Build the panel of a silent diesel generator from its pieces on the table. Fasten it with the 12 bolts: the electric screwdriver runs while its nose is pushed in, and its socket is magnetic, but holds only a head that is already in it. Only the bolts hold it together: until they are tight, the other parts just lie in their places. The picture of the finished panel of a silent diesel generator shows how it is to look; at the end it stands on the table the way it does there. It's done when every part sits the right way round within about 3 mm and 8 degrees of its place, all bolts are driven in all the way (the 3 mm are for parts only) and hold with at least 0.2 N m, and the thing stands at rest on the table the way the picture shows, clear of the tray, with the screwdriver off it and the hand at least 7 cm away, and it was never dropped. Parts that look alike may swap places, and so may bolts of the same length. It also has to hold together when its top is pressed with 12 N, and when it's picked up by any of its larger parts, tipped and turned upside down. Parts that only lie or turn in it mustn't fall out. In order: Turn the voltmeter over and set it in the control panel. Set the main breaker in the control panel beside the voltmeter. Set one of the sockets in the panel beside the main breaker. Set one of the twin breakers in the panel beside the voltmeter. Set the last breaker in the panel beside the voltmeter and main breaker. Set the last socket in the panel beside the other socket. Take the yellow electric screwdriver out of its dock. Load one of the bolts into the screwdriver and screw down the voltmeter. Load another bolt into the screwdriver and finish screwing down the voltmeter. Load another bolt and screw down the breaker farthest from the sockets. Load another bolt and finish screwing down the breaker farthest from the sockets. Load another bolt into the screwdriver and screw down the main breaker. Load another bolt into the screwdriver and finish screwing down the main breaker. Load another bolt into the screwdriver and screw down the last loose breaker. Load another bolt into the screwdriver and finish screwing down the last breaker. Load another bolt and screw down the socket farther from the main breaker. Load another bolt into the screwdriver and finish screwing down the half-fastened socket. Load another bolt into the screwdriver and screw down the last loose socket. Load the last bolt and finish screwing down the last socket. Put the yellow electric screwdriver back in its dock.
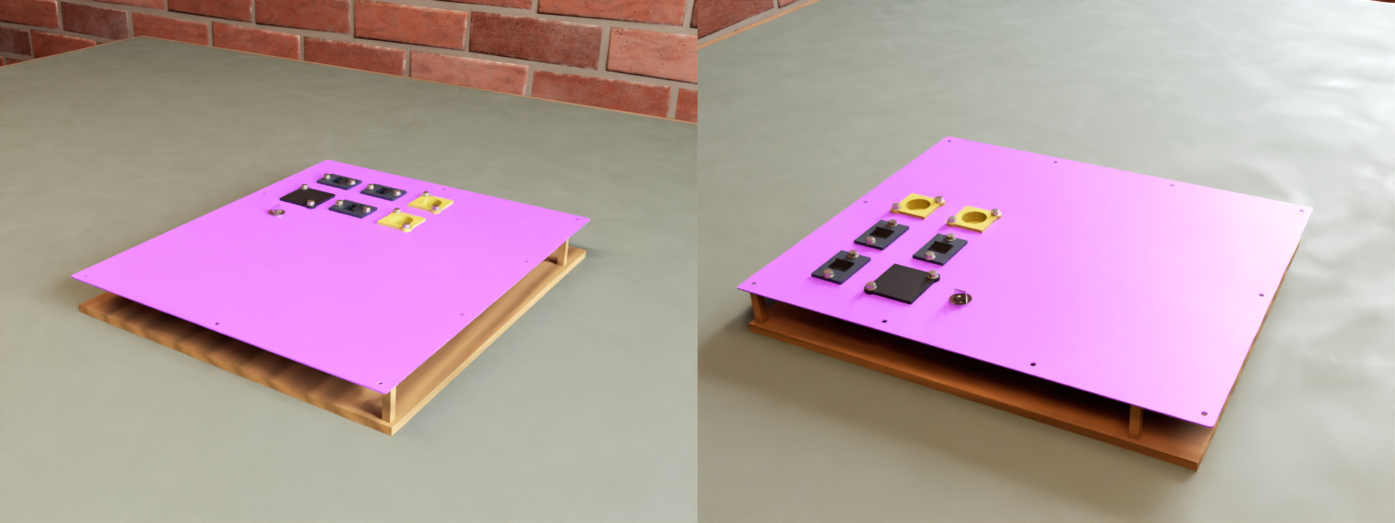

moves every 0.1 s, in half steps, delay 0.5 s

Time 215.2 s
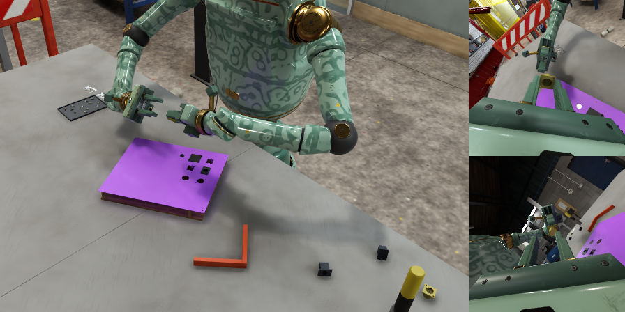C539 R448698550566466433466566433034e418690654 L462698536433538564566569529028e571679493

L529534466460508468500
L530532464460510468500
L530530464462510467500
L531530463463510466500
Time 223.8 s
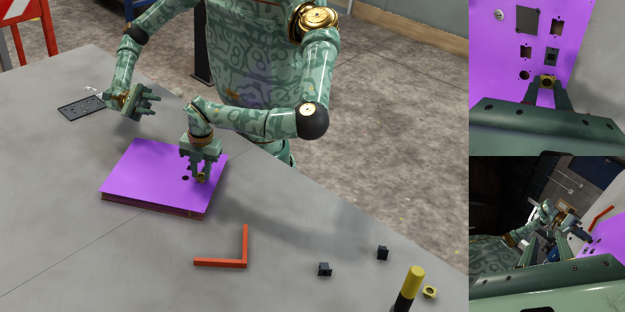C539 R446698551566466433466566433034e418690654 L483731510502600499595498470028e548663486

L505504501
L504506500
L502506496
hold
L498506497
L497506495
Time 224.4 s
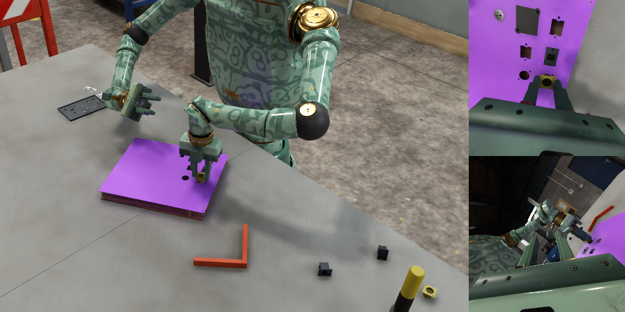C539 R446698551566466433466566433034e418690654 L483731510501600498595499470028e549663486

L496506498
L497504499
L497504502
L498502501
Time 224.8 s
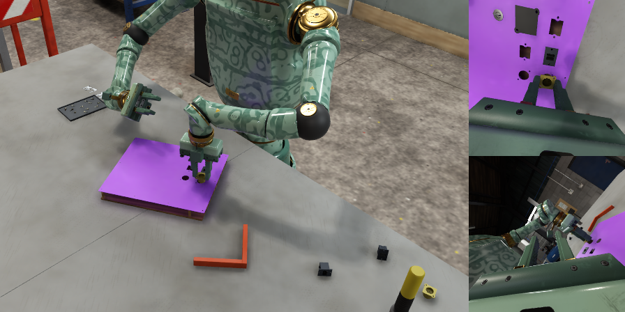C539 R446698551566466433466566433034e418690654 L483731510501600499595498470028e549663486

L500502500
hold
L502504499
L500504500
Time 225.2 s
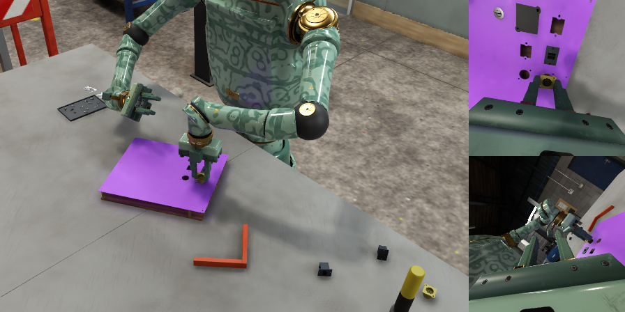C539 R446698551566466433466566433034e418690654 L483731510502600499595498470028e548663486

L500506500
L500506500
L500506500
L500506500
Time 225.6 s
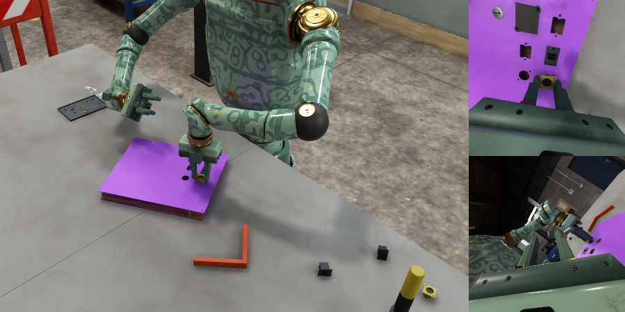C539 R446698551566466433466566433034e418690654 L482732510501600499595498470028e548664486

L501506502
L501506502
L500506500
L500506500498500501500
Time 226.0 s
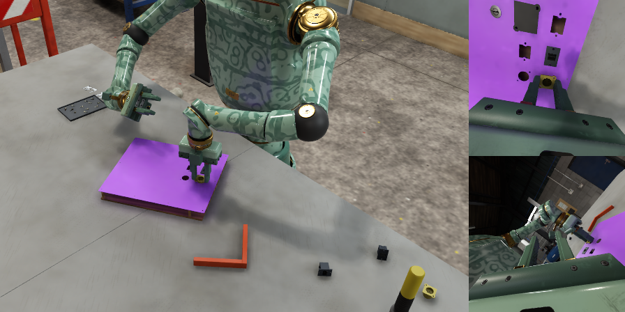C539 R446698551566466433466566433034e418690654 L483733510501600499595498470028e548664486

hold
L502508499
L502508499500500500500
L500506500
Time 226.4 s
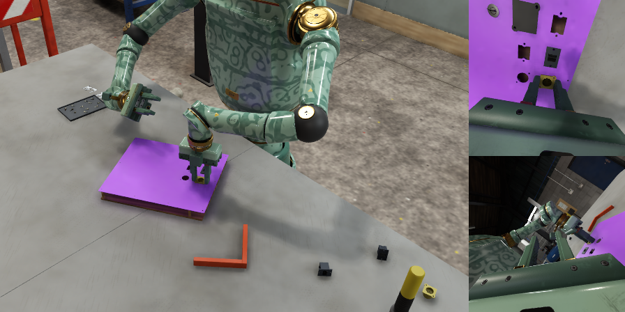C539 R446698551566466433466566433034e418690654 L483735510501600499595498470028e548665487

L500506500501500502500
L503506501
hold
L500500500500500500500
hold
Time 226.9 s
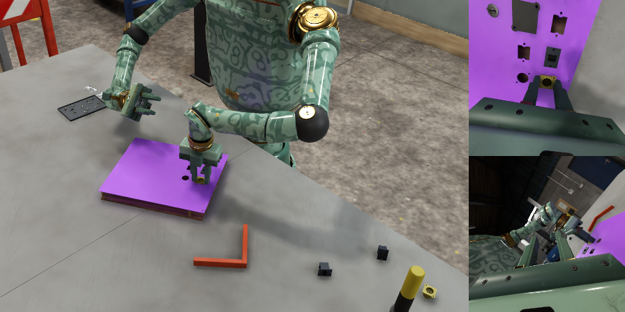C539 R446698551566466433466566433034e418690654 L483735510500600498595499470028e549665487

hold
hold
hold
hold
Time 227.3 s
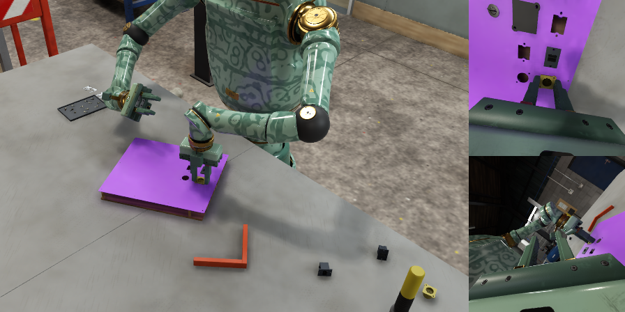C539 R446698551566466433466566433034e418690654 L483735510500600499595500470028e549666487

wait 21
L500498500
L500496500
hold
hold
hold
L500498500500500500514
L500498500500500500511
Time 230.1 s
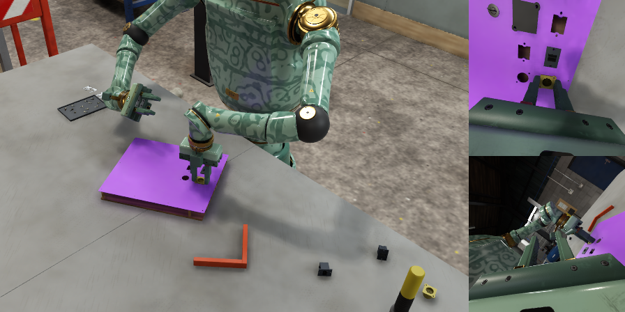C539 R446698551566466433466566433034e418690654 L483735510500600499595500470028e549665487

hold
hold
L501500502
hold
hold
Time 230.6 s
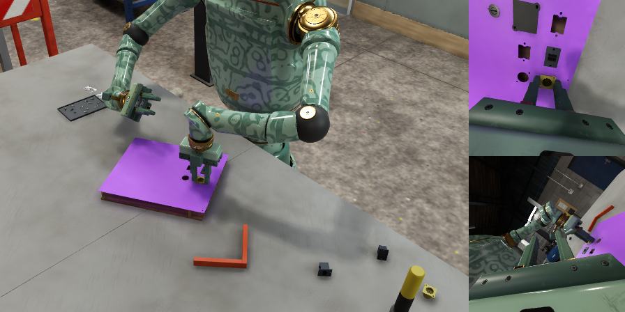C539 R446698551566466433466566433034e418690654 L483735510500600499595500470028e549665486

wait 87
L500492500
L500482500
L502468499500498500500
L505456497500494500500
L509456492500488500500
L515464486500478500500
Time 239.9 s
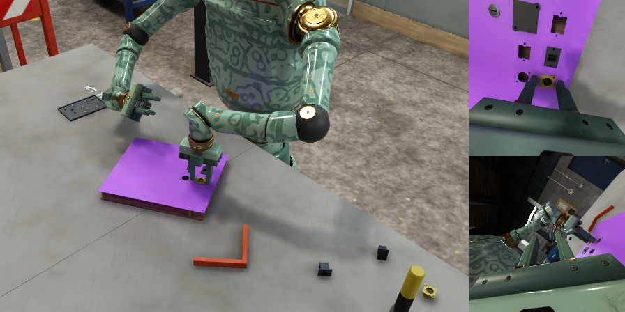C539 R446698551566466433466566433034e418690654 L482735510500600499595500470039e549665486

L530476473499460498500
L550486459499442498500
L561494450498430501500
L563496446498426501503
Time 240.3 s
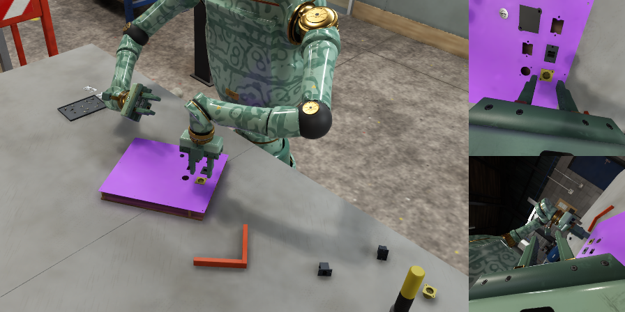C539 R446698551566466433466566433034e418690654 L483728509500600499596500472039e550662485

L563498446498424501500
L563498446498424501496
L565498445498424501500
L565496445498424501500
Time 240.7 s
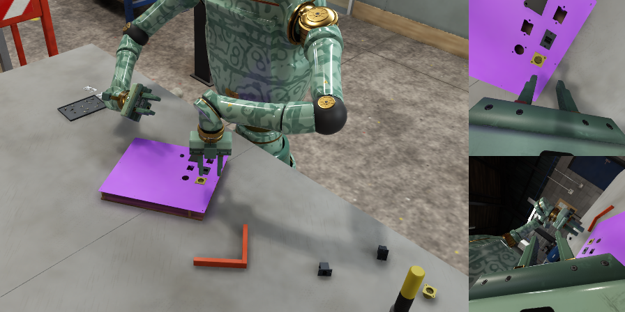C539 R446698551566466433466566433034e418690654 L491722502500600498600500508039e557657483

L562498444498424501500
L562500444499424503500
L563500446499424503500
L563500446499424503503
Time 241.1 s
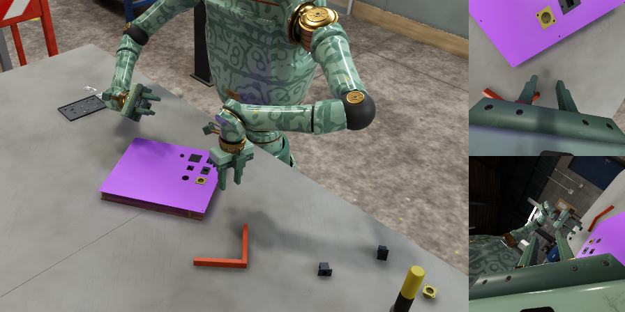C539 R446698551566466433466566433034e418690654 L503722492500600497584501555038e573653483

L563500446497424502500
L562498444497424502495
L562498444498424504500
L562498444499424505500
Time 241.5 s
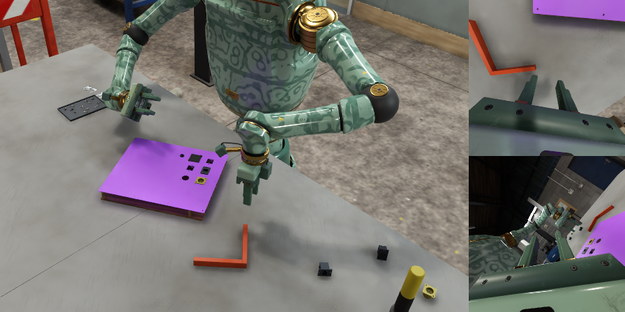C539 R446698551566466433466566433034e418690654 L518722479500600497532503595038e587649486

L562498444498424504500
L562498444498424504500
L562498444499424505500
L565498445499424505503
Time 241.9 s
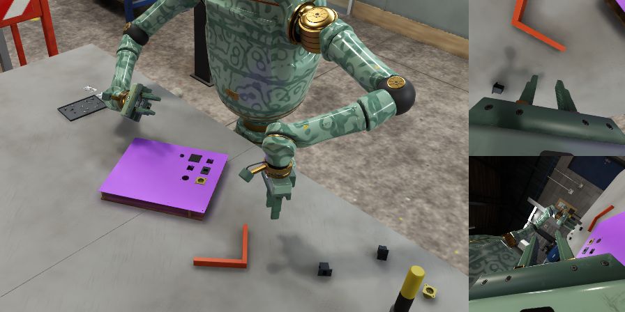C539 R446698551566466433466566433034e418690654 L531722467500600496475504597036e596646490

L562500447496426505500
L558500449496428505495
L545506459498442504500
L533516473499460503500
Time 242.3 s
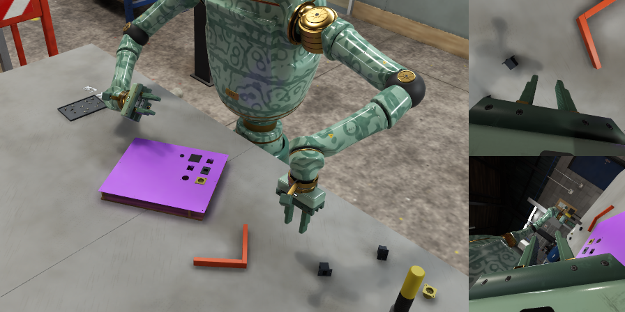C539 R446698551566466433466566433034e418690654 L543722456500600495431504572036e603644493

L519530484499478503500
L509538492498490501500
L502534496
L502524499
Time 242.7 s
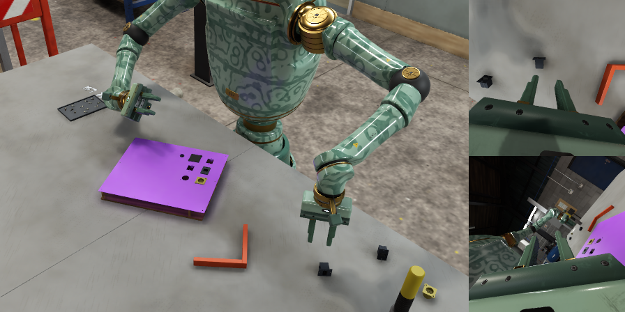C539 R446698551566466433466566433034e418690654 L557722442499600493402501517034e606643495

L501512502
hold
hold
L500500500
